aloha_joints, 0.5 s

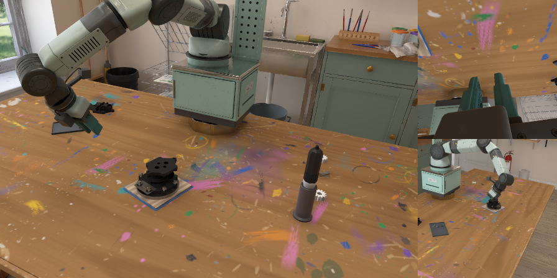R joints -8 70 -43 71 29 87 -37, 456 -163 140, -58 4 -82, 2 -100 -7, 21. Camera 1057 463 545, -80 -37 -47, -43 90 3
[-0.145, 1.225, -0.744, 1.242, 0.498, 1.511, -0.650, 0.22]

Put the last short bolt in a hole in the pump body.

[0.042, 1.263, -0.788, 1.247, 0.443, 1.518, -0.751, 0.23]
